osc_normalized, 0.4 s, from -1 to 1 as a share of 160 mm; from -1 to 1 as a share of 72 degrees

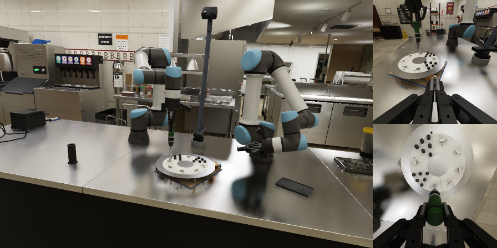R 418 -78 235, 1 0 -100, 98 21 1, 30. L 345 284 139, -9 -96 -27, -100 10 0, 2. Camera 1476 230 532, -95 -21 -25, -23 97 5

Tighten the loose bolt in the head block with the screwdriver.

[-0.007, 0.003, -0.026, 0.000, 0.000, 0.000, 1.00, 0.000, 0.000, 0.000, 0.000, 0.000, 0.000, 1.00]
